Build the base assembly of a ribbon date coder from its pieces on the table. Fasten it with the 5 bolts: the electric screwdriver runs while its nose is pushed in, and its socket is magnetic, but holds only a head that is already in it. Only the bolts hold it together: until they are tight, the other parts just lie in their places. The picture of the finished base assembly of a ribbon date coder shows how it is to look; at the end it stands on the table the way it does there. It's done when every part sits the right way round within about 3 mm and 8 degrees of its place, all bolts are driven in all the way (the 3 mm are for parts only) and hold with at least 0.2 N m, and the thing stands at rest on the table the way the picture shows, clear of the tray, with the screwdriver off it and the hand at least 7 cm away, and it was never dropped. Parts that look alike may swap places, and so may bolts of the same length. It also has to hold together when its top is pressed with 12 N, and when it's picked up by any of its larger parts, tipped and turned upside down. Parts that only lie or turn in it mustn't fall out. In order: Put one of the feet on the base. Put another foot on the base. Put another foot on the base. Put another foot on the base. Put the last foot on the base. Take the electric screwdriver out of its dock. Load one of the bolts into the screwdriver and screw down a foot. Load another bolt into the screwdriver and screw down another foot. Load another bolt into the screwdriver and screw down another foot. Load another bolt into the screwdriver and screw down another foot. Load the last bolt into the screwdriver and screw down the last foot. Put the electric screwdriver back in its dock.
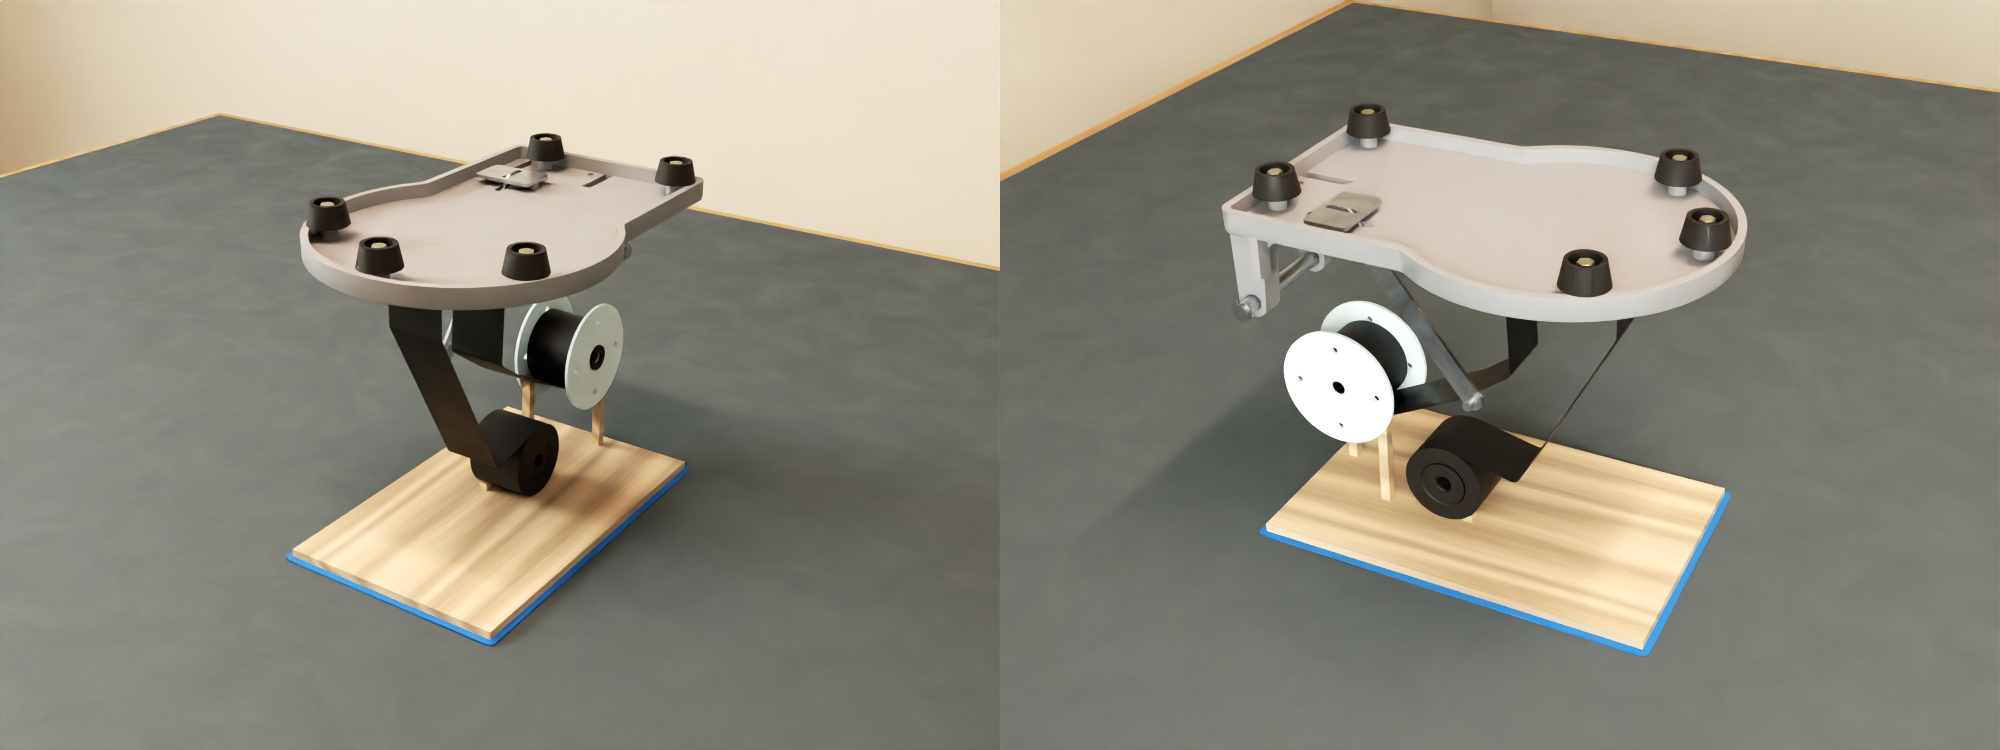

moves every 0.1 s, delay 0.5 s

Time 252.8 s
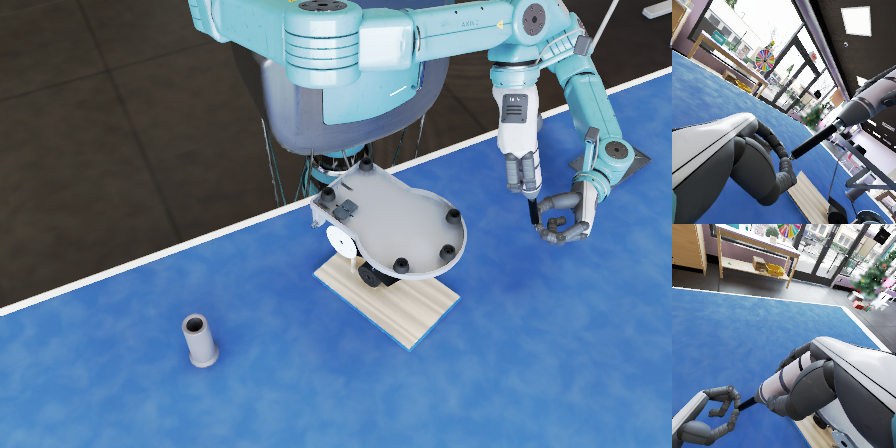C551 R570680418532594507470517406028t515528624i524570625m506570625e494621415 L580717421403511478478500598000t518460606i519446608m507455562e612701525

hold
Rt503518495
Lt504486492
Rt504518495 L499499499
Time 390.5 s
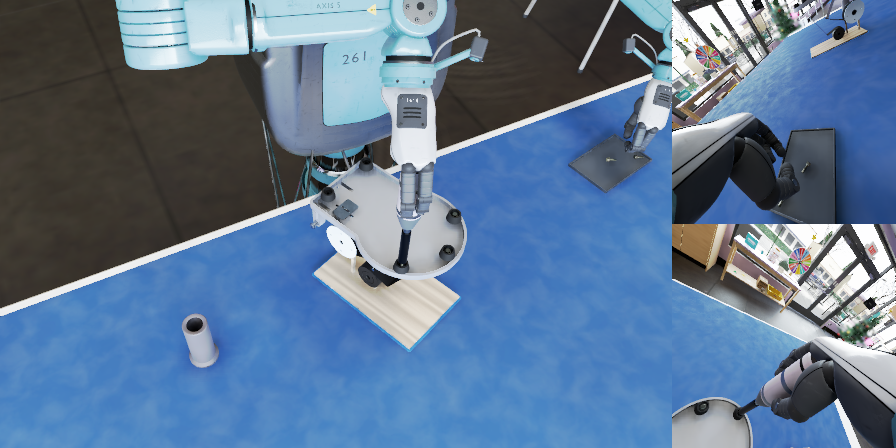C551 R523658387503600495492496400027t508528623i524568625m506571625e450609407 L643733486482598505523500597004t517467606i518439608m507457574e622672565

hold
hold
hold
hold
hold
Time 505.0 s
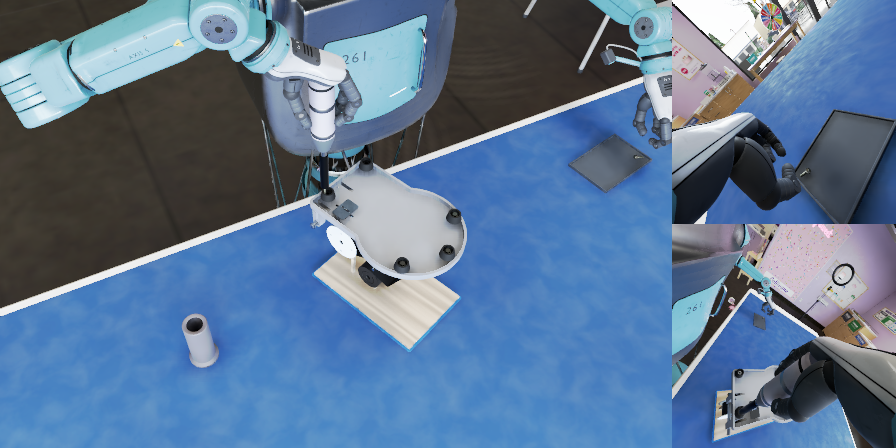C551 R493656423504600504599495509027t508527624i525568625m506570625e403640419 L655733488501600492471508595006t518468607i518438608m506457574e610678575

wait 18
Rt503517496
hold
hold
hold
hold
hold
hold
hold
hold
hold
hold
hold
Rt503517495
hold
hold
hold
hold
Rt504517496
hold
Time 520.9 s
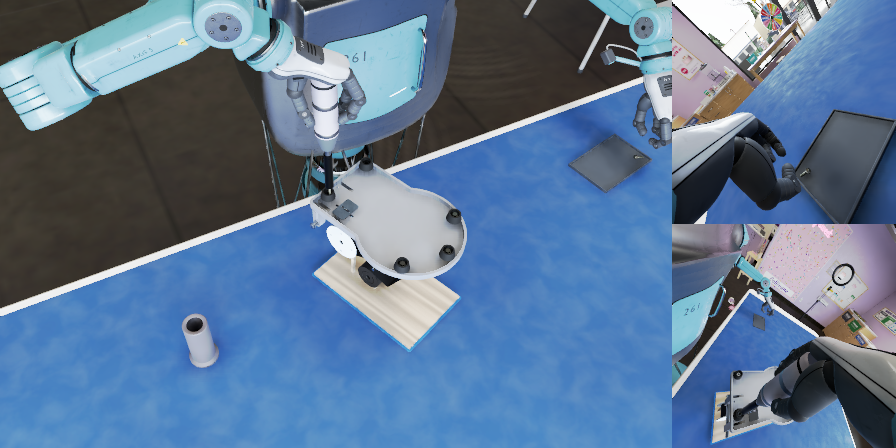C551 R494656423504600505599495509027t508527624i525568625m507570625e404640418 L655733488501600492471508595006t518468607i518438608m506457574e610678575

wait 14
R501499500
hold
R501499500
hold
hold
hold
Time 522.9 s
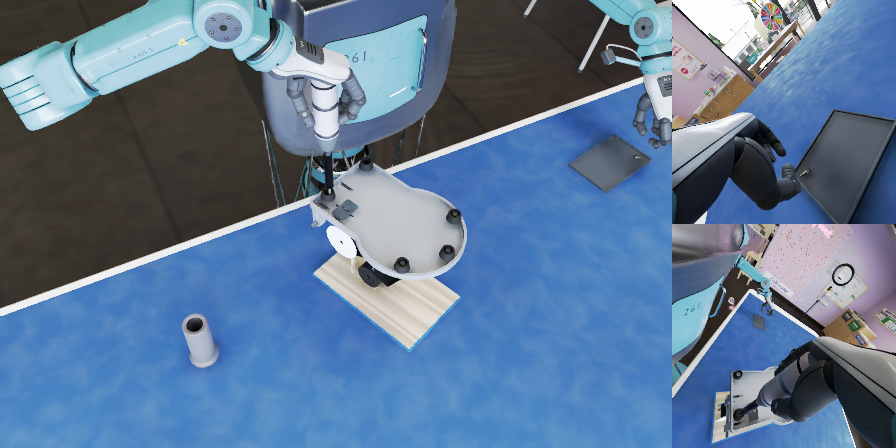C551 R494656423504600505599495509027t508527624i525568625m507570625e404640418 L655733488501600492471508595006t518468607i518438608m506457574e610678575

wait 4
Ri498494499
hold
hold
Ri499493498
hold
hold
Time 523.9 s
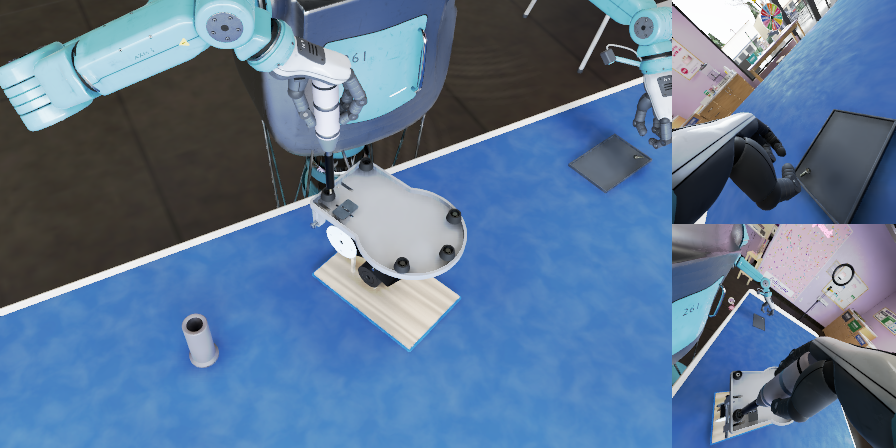C551 R495656423504600505599495509027t508527624i525568625m507570625e404640418 L655733488501600492471508595006t518468607i518438608m506457574e610678575

hold
hold
hold
hold
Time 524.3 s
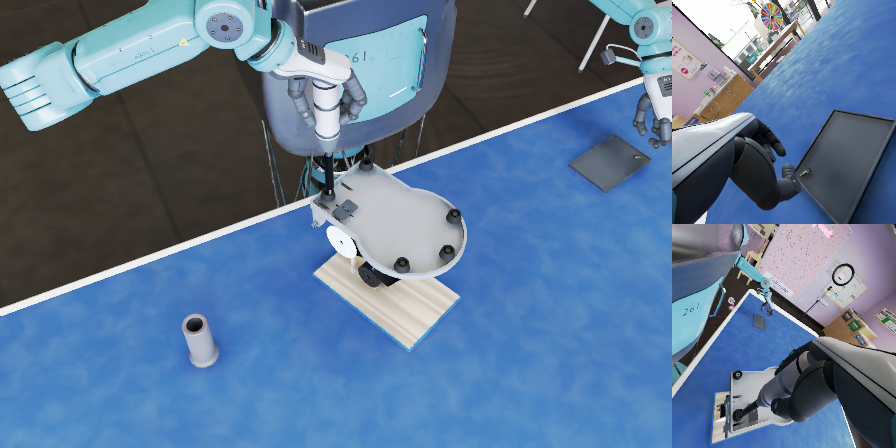C551 R495656423504600505599495509027t508527624i524569625m507571625e404640418 L655733488501600492471508595006t518468607i518438608m506457574e610678575

hold
hold
Rm499491498
hold
hold
Rm500491497
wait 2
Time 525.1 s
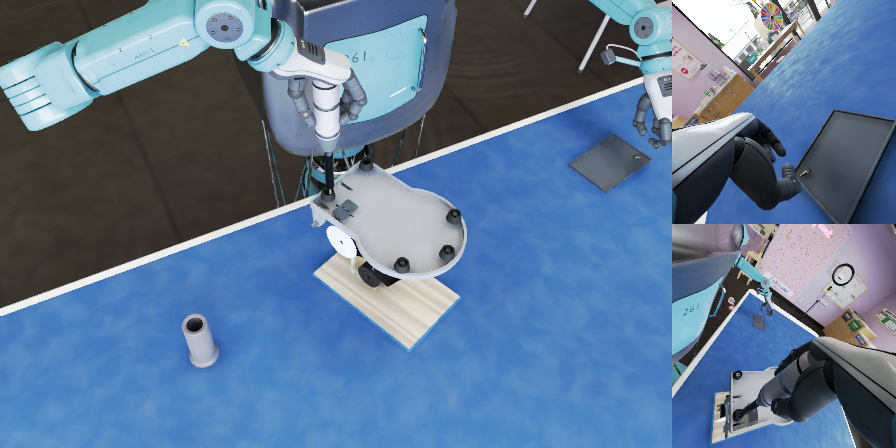C551 R495656423504600505599495509027t508527624i525568625m507571625e404640418 L655733488501600492471508595006t518468607i518438608m506457574e610678575

hold
hold
hold
hold
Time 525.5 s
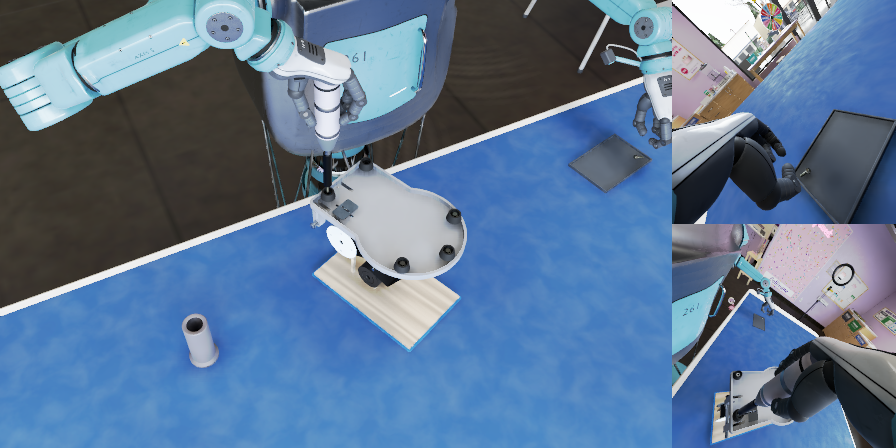C551 R495656423504600505599495509027t508528624i525569625m506571626e404640418 L655733488501600492471508595006t518468607i518438608m506457574e610678575

hold
hold
hold
hold
hold
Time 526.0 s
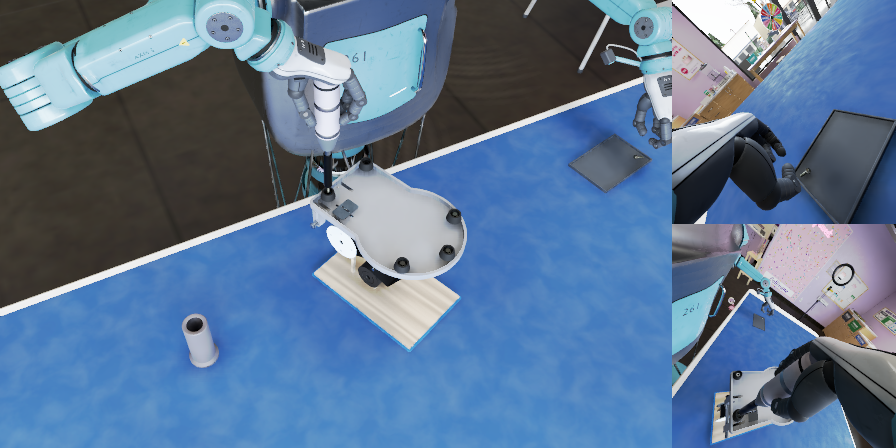C551 R495656423504600505599495509027t508528624i525569625m507571625e404640418 L655733488501600492471508595006t518468607i518438608m506457574e610678575

hold
hold
hold
hold
hold
hold
Rt503517495
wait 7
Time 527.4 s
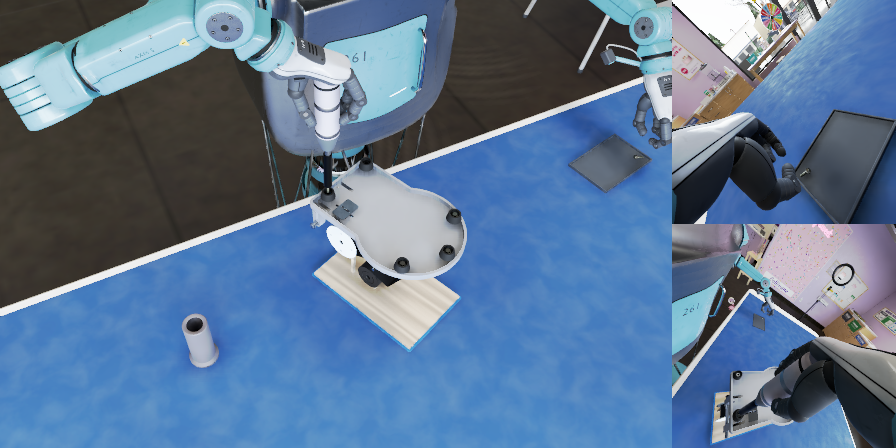C551 R495656423504600505599495509027t508528624i525569625m507571625e404640418 L655733488501600492471508595006t518468607i518438608m506457574e610678575

hold
hold
hold
hold
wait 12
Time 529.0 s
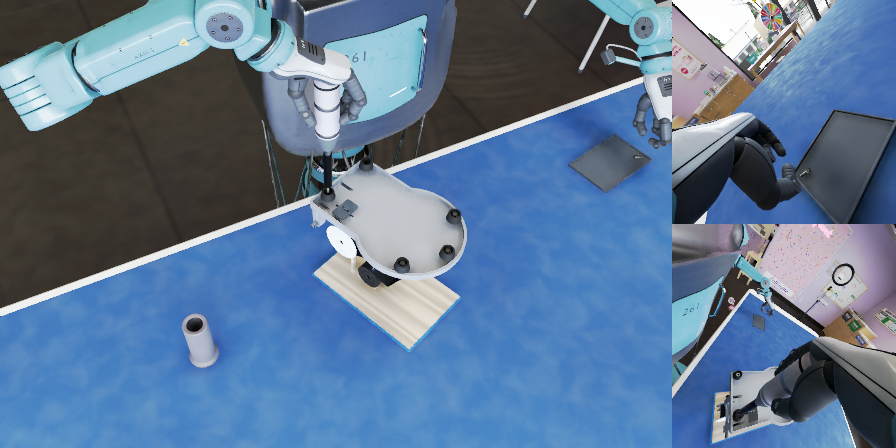C551 R495656423504600505599495509027t508528624i525569625m507571625e404640418 L655733488501600492471508595006t518468607i518438608m506457574e610678575

hold
R500500499
R500501499
R500502500
R500503501
R500499500
R500498500
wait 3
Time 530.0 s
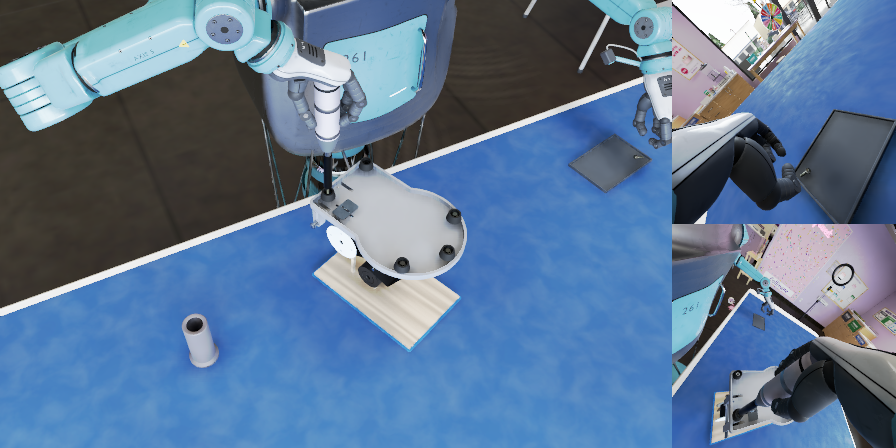C551 R495656422505600504599495509027t508528623i525568625m507571625e404640418 L655733488501600492471508595006t518468607i518438608m506457574e610678575

hold
hold
hold
hold
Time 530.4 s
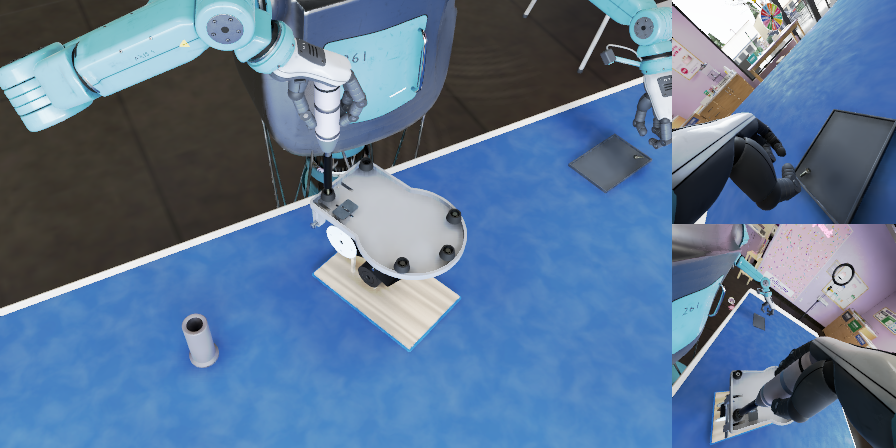C551 R495656423504600505599495509027t508528623i525568625m507571625e404640418 L655733488501600492471508595006t518468607i518438608m506457574e610678575

hold
R500498500
R500497500
hold
hold
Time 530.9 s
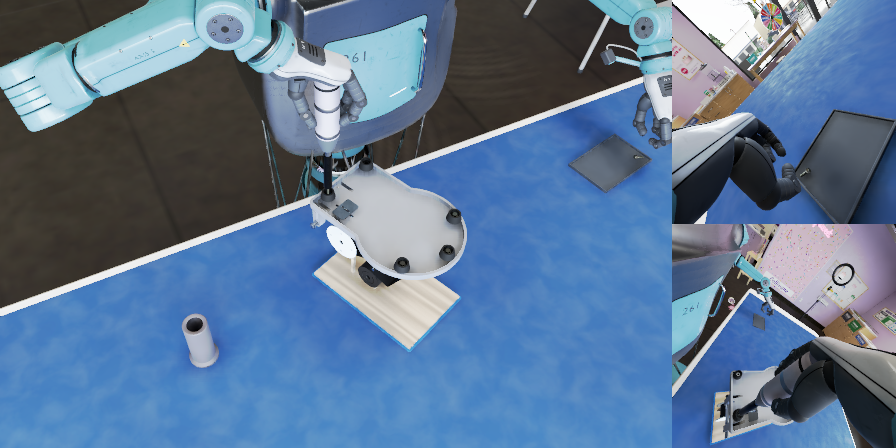C551 R495656423504600505599495509027t508528623i525568625m507571625e404640418 L655733488501600492471508595006t518468607i518438608m506457574e610678575

hold
hold
hold
hold
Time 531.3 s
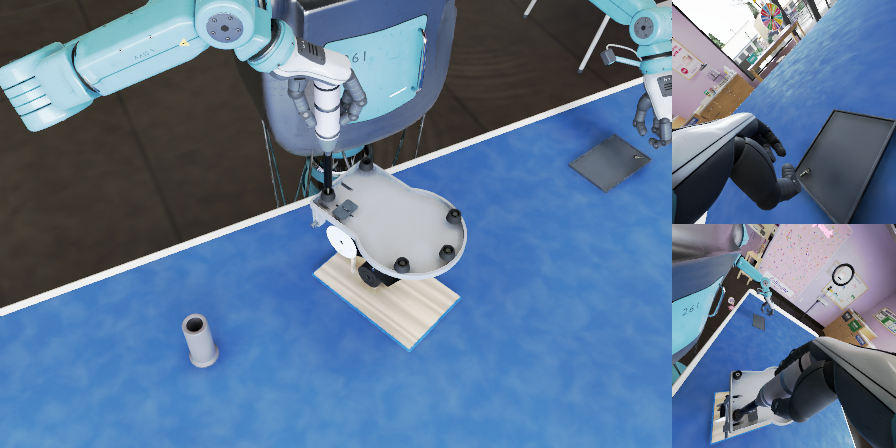C551 R495656423504600504599495509027t508528623i525568625m507571625e404640418 L655733488501600492471508595006t518468607i518438608m506457574e610678575

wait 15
Rm500490497
Rm500490496
hold
hold
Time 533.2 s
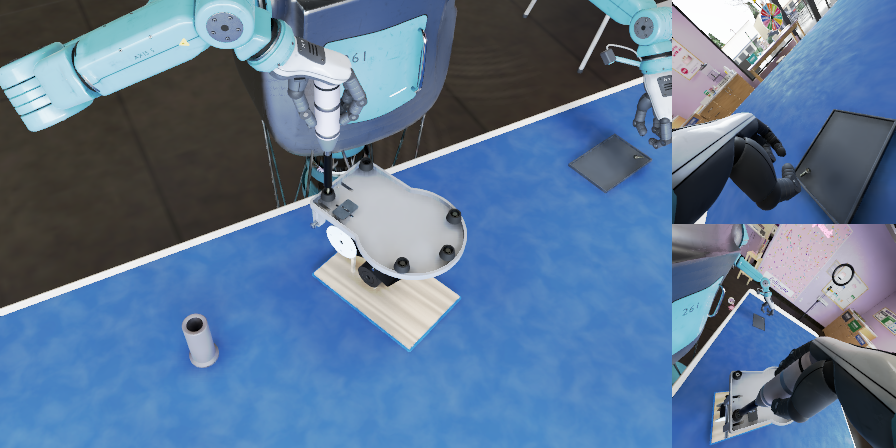C551 R495656423504600505599495509027t508528623i525568625m507571625e404640418 L655733488501600492471508595006t518468607i518438608m506457574e610678575

hold
hold
hold
hold
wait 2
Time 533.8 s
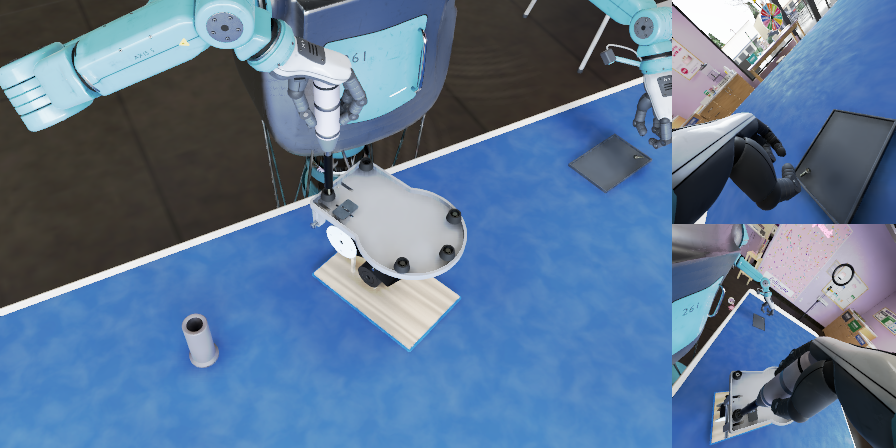C551 R495656423504600505599495509027t508528623i525568625m507571625e404640418 L655733488501600492471508595006t518468607i518438608m506457574e610678575

R500500500
hold
R500502500
R500503500t504517496
R500499500
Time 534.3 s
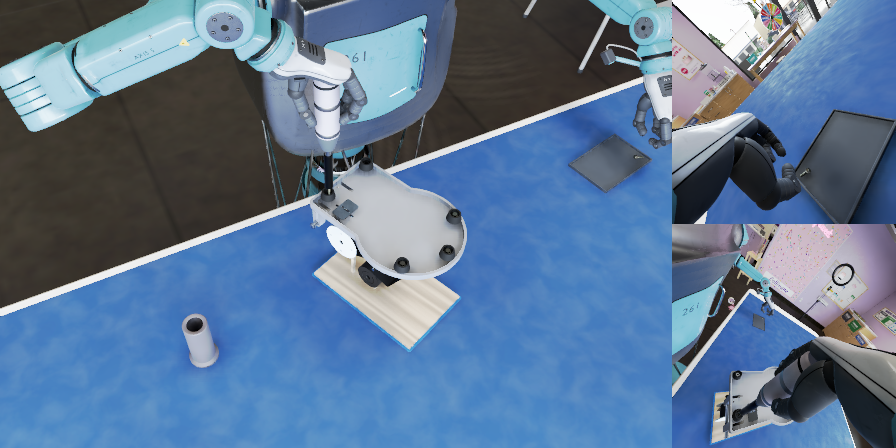C551 R495656423504600505599495509027t508528623i525568625m507571625e404640418 L655733488501600492471508595006t518468607i518438608m506457574e610678575

hold
hold
Rt504517495
R500499500
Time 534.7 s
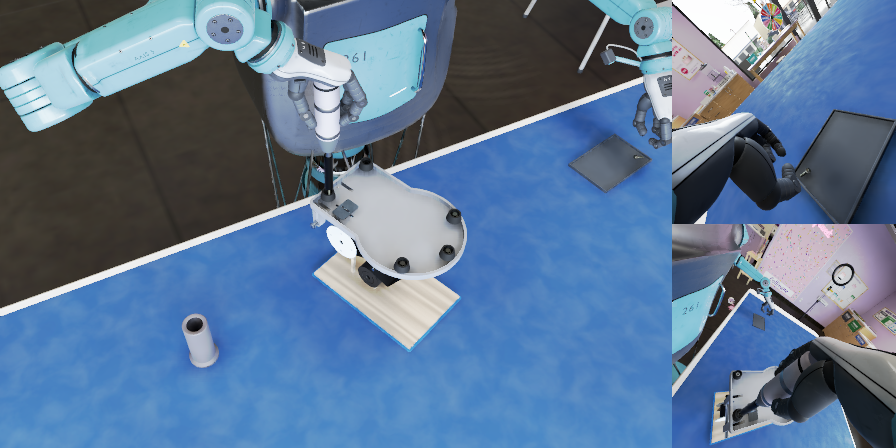C551 R495656422505600504599495509027t507528623i525568625m507571625e404640418 L655733488501600492471508595006t518468607i518438608m506457574e610678575

hold
hold
hold
hold
hold
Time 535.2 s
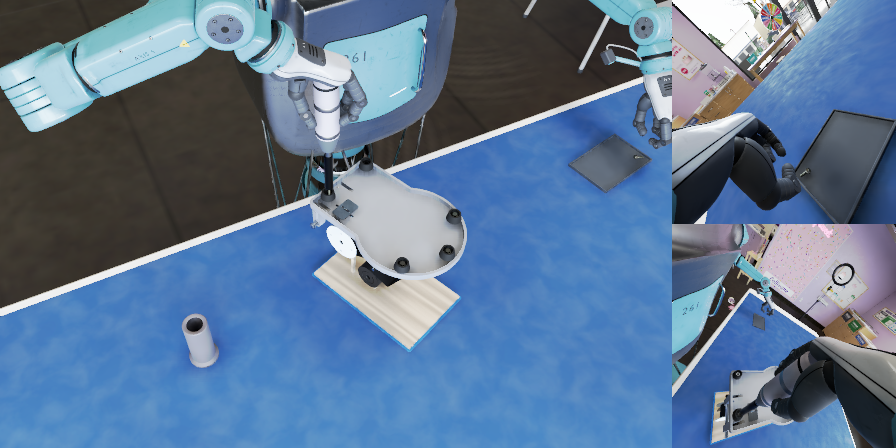C551 R495656422504600504599495509027t508527624i525568625m507571625e404640418 L655733488501600492471508595006t518468607i518438608m506457574e610678575

R501498499
hold
hold
Ri499494499
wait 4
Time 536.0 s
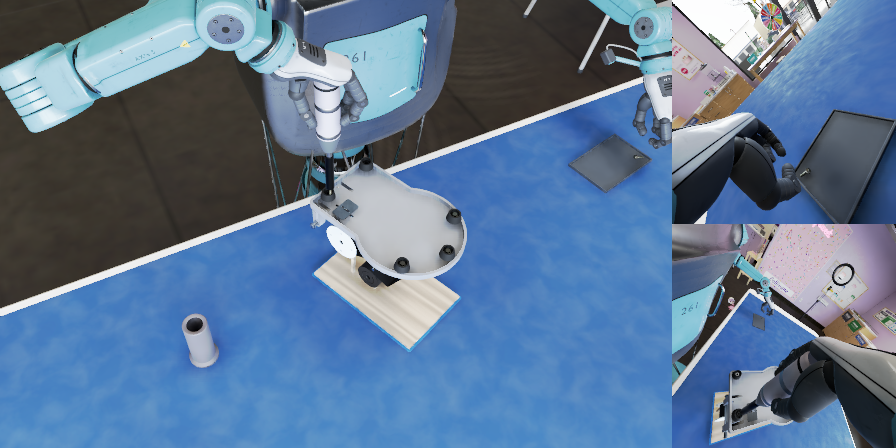C551 R495656422504600505599495510027t508527624i525568625m507570625e405640418 L655733488501600492471508595006t518468607i518438608m506457574e610678575

hold
hold
hold
Rt503517495
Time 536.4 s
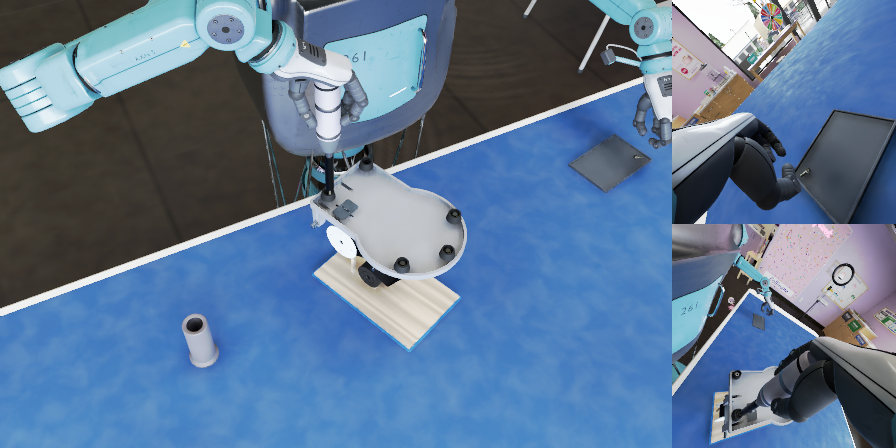C551 R495656422504600505599495510027t508528624i525569625m507571625e405640418 L655733488501600492471508595006t518468607i518438608m506457574e610678575

hold
hold
hold
hold
hold
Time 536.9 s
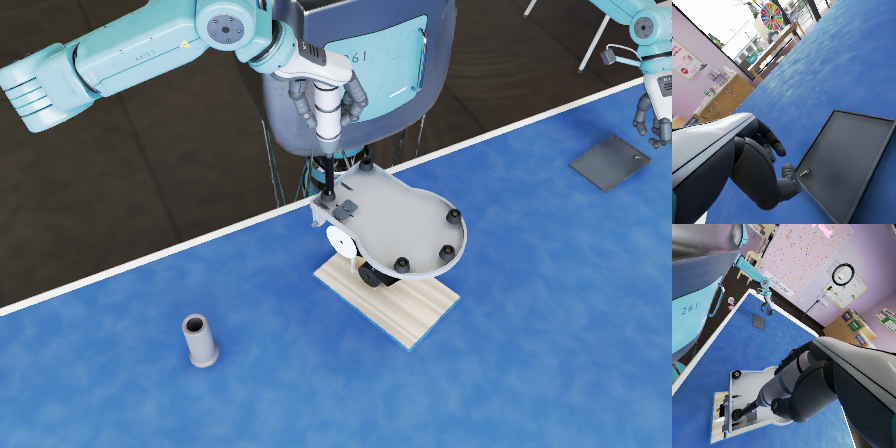C551 R495656422504600505599495509027t508528624i525569625m507571625e405640418 L655733488501600492471508595006t518468607i518438608m506457574e610678575

Rm499491497
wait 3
Ri498493498
Rt502517495
hold
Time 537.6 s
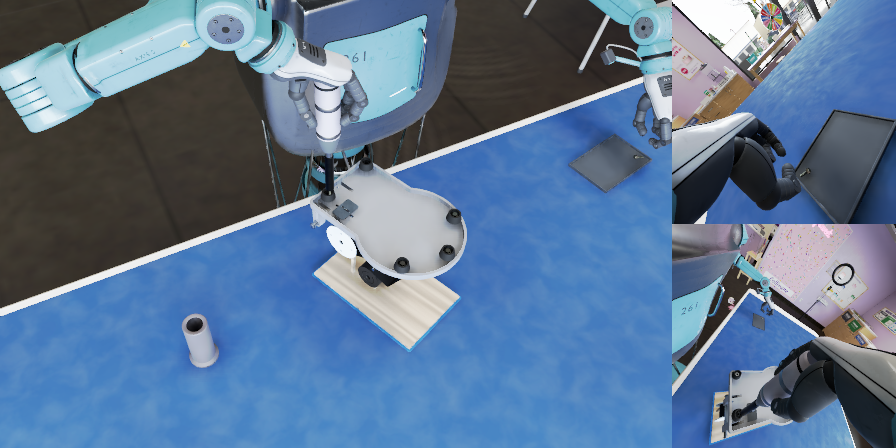C551 R495656422504600505599495509027t508528623i525569625m507571625e405640418 L655733488501600492471508595006t518468607i518438608m506457574e610678575

hold
hold
hold
hold
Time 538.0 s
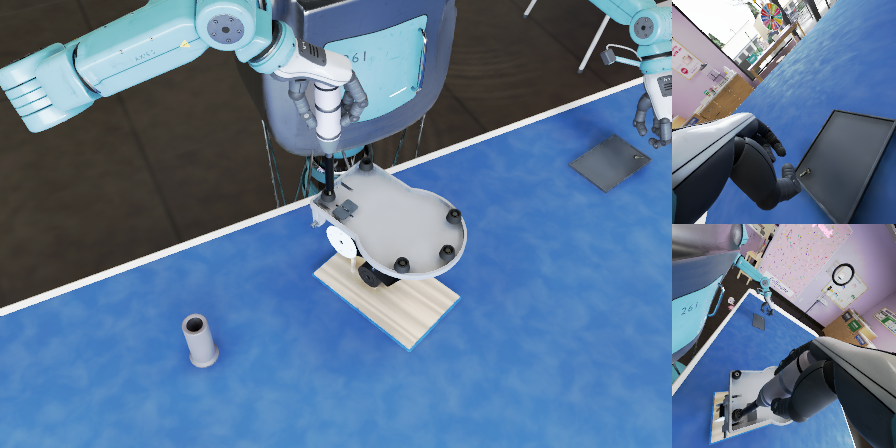C551 R495656422504600505599495509027t508528623i525569625m506571625e405640418 L655733488501600492471508595006t518468607i518438608m506457574e610678575

hold
hold
hold
R499498501
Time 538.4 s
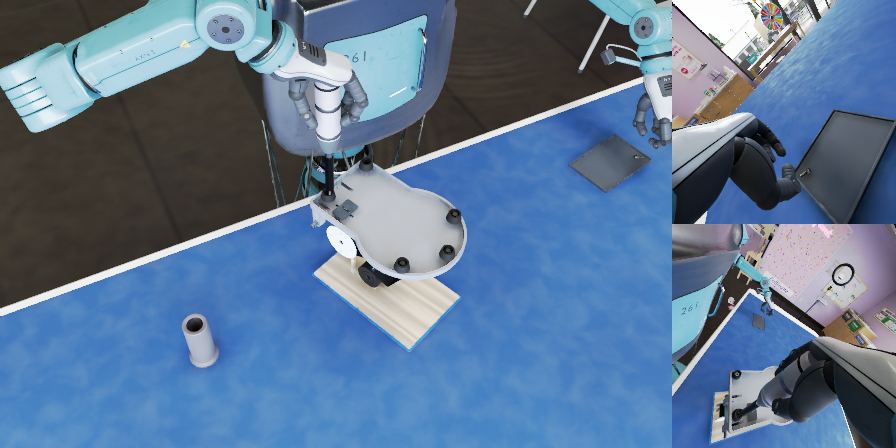C551 R495656422504600505599495509027t507528623i524569625m506571625e405640418 L655733488501600492471508595006t518468607i518438608m506457574e610678575

R498498502
hold
R499499501
Rt504517496
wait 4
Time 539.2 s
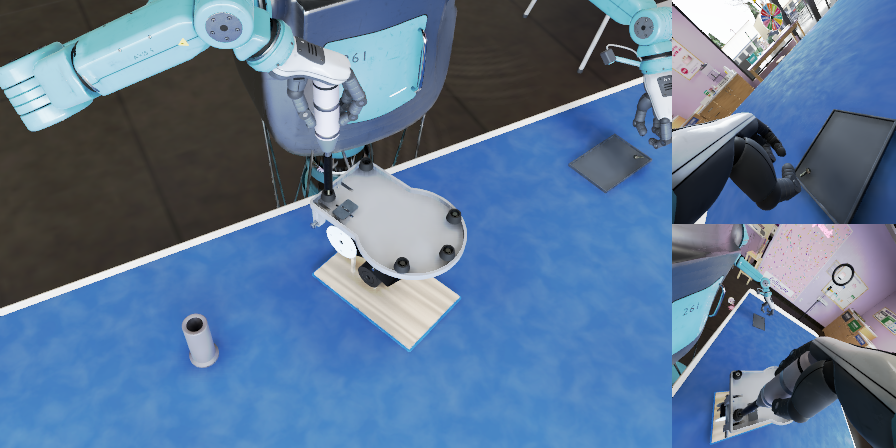C551 R494656423504600504599495509027t507528623i524569625m506571625e404640418 L655733488501600492471508595006t518468607i518438608m506457574e610678575

hold
hold
hold
hold
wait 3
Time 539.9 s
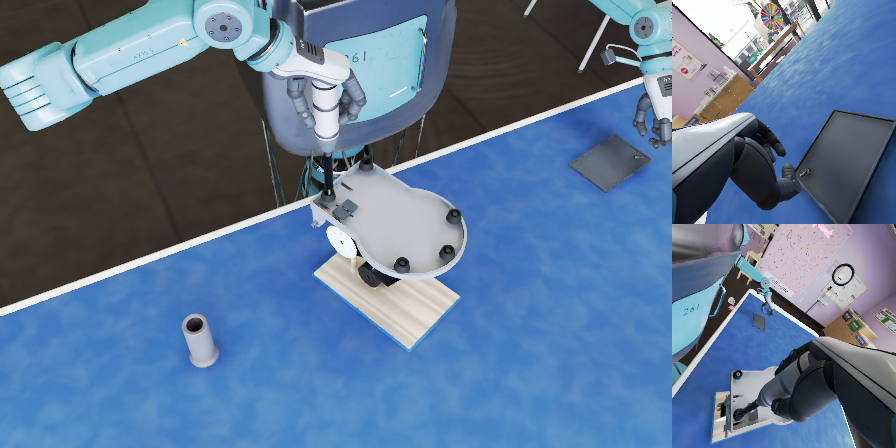C551 R494656423504600505599495509027t507528624i524569625m506571625e404640418 L655733488501600492471508595006t518468607i518438608m506457574e610678575

hold
hold
hold
hold
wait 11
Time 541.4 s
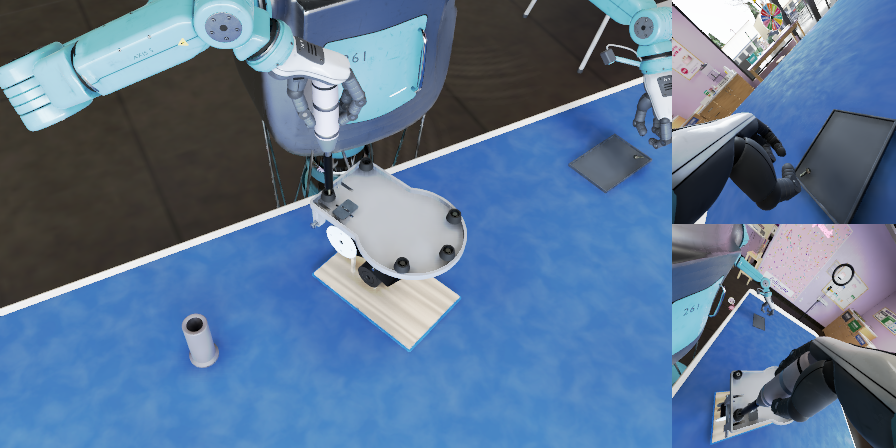C551 R494656423504600505599495509027t507528624i524569625m506571625e404640418 L655733488501600492471508595006t518468607i518438608m506457574e610678575

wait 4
R500500501
R500501501
R500502501
R500503501t503517495
R500499500
R500498499
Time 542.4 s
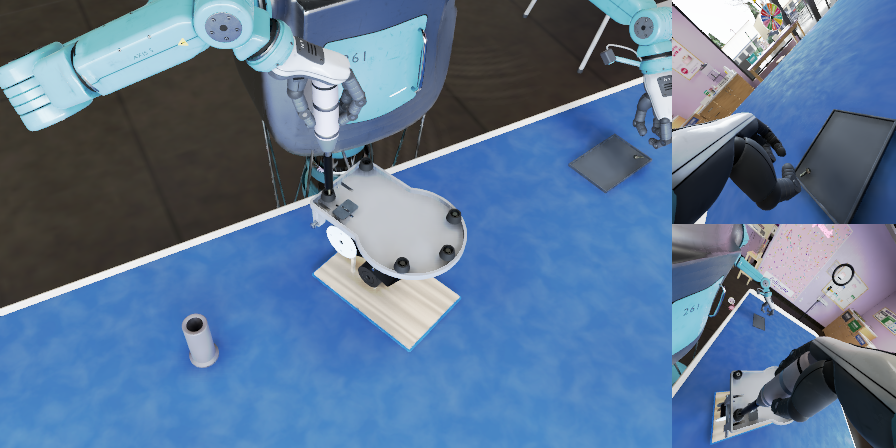C551 R494656423504600505599495509027t507528624i524569625m506571625e404640418 L655733488501600492471508595006t518468607i518438608m506457574e610678575

hold
hold
hold
hold
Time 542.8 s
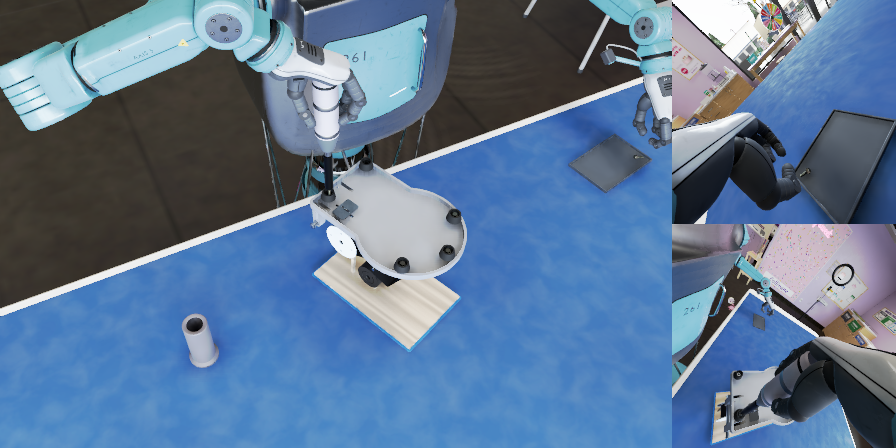C551 R494656423505600504599495509027t507528624i524568625m506571625e404640418 L655733488501600492471508595006t518468607i518438608m506457574e610678575

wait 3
R499498500
R499498501
hold
R500498500
hold
hold
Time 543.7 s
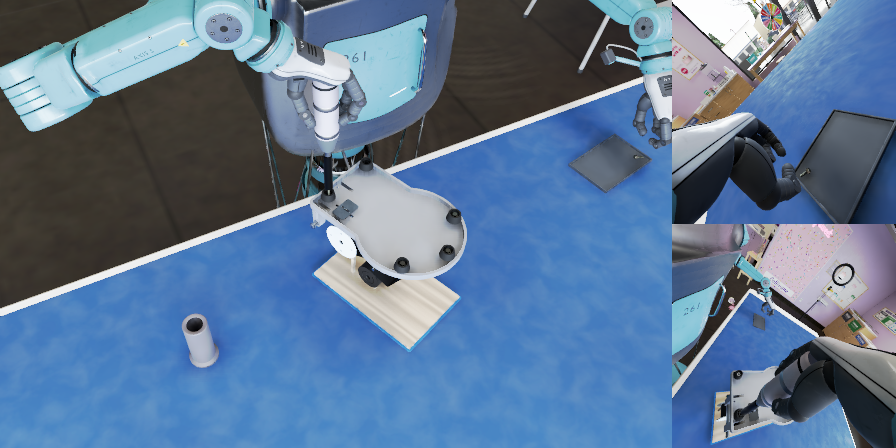C551 R494656423504600505599495509027t507528623i524568625m506571625e404640418 L655733488501600492471508595006t518468607i518438608m506457574e610678575

hold
Rt504517495
hold
hold
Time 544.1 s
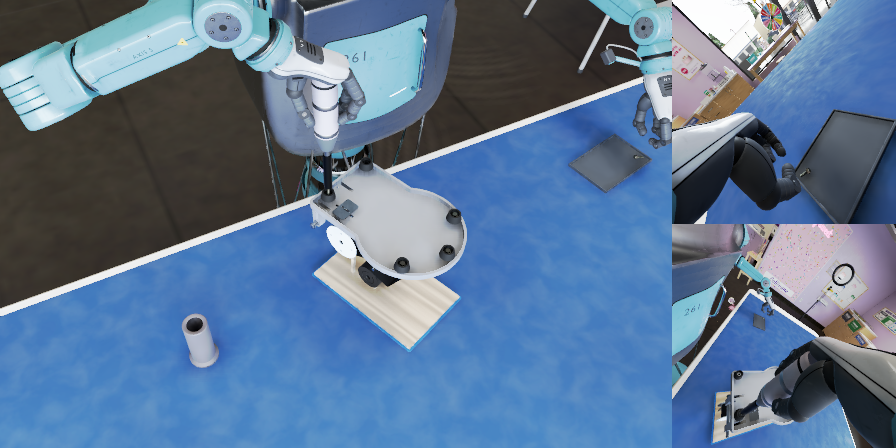C551 R494656423504600505599495509027t507528623i524568625m506571625e404640418 L655733488501600492471508595006t518468607i518438608m506457574e610678575

hold
hold
hold
hold
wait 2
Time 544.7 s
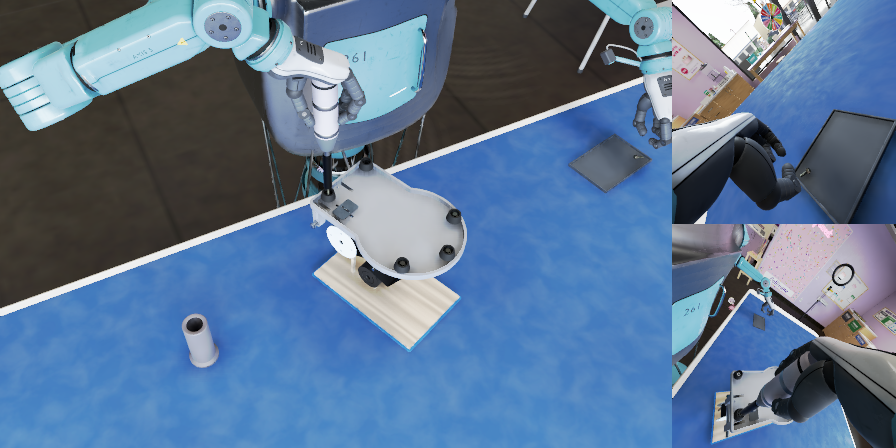C551 R494656423504600505599495509027t507528623i524568625m506571625e404640418 L655733488501600492471508595006t518468607i518438608m506457574e610678575

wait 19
R500500501
hold
R500501501
R500502501
R500504501
R501504501
R501504500
R500503500
R500502500
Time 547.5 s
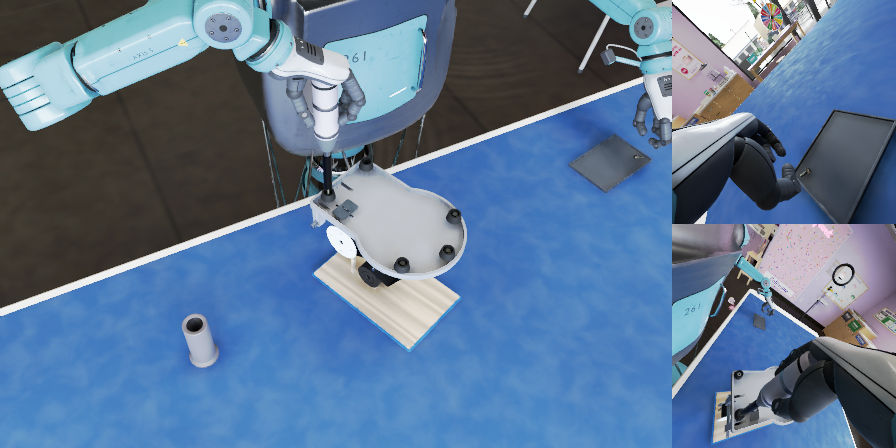C551 R494656423504600505599495509027t507528623i524568625m506571625e404640418 L655733488501600492471508595006t518468607i518438608m506457574e610678575

R500499500
hold
R500499500
hold
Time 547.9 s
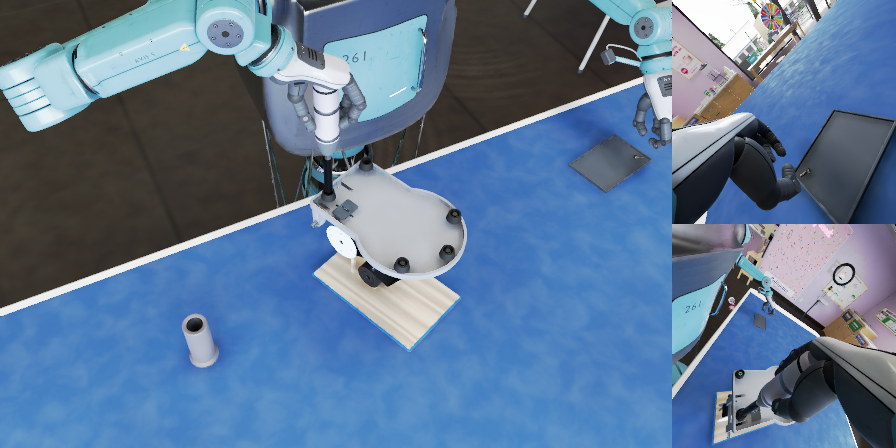C551 R495658423505600505599495510027t507528623i524568625m506571625e403641419 L655733488501600492471508595006t518468607i518438608m506457574e610678575

hold
hold
hold
hold
R499498500
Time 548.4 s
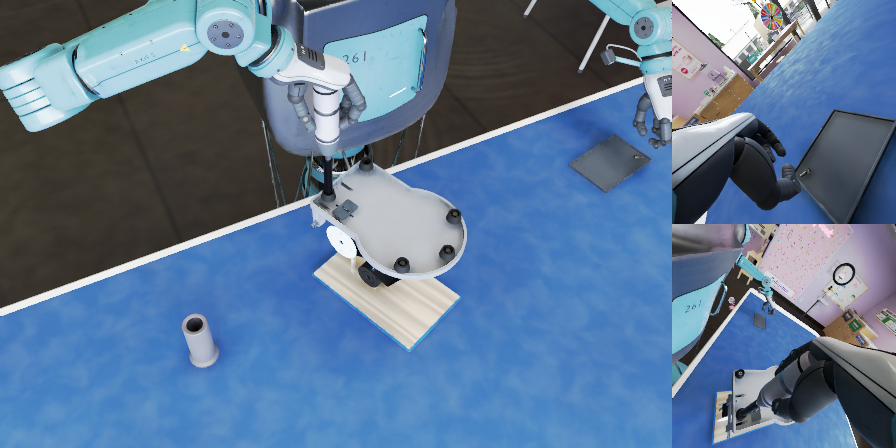C551 R494658423504600505599495510027t507528623i524569625m506571625e403641419 L655733488501600492471508595006t518468607i518438608m506457574e610678575

R499497500
hold
hold
hold
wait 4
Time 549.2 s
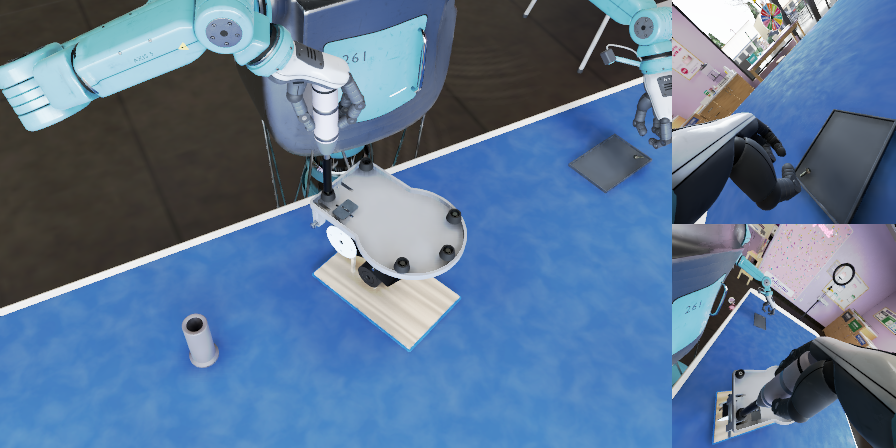C551 R494658423504600504599495509027t507528623i524569625m506571625e403641419 L655733488501600492471508595006t518468607i518438608m506457574e610678575

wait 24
R500499499
hold
hold
hold
hold
hold
hold
hold
hold
hold
hold
hold
Rm500491498
hold
hold
Rm500491497
hold
hold
hold
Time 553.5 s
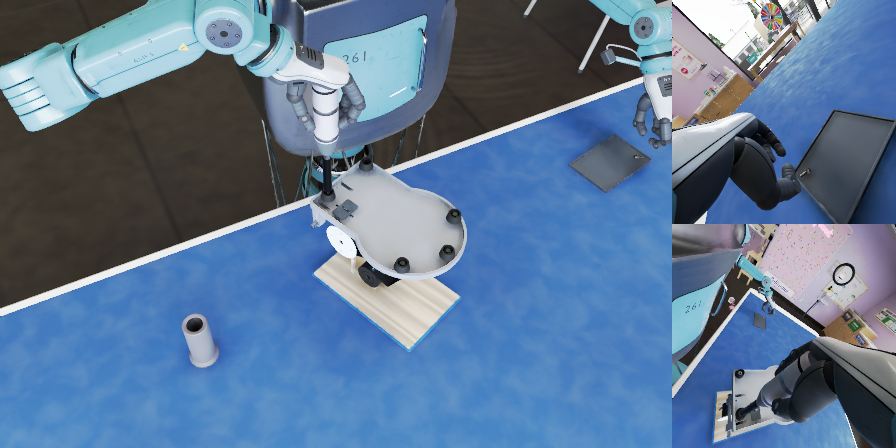C551 R494658423504600505599495509027t507528623i524569625m506571625e403641419 L655733488501600492471508595006t518468607i518438608m506457574e610678575

hold
hold
hold
hold
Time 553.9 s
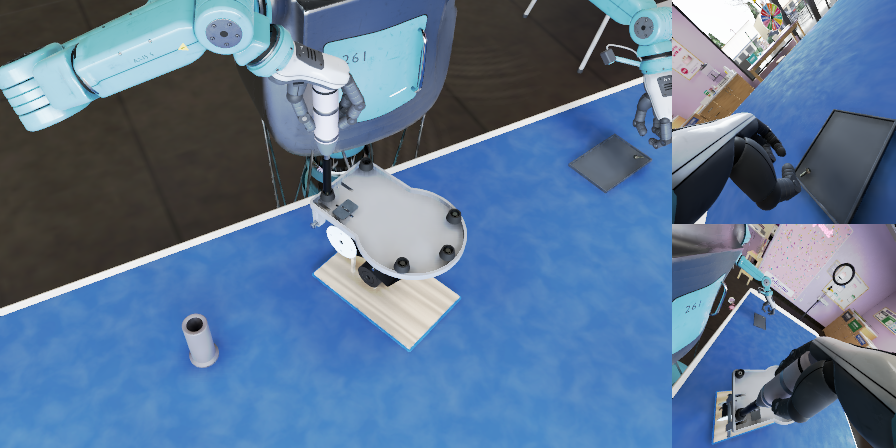C551 R494658423504600505599495509027t507528623i524569625m507571625e403641419 L655733488501600492471508595006t518468607i518438608m506457574e610678575

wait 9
R501500500
hold
R501501500
R500502500
R500502500t504516496
R500499500
hold
hold
hold
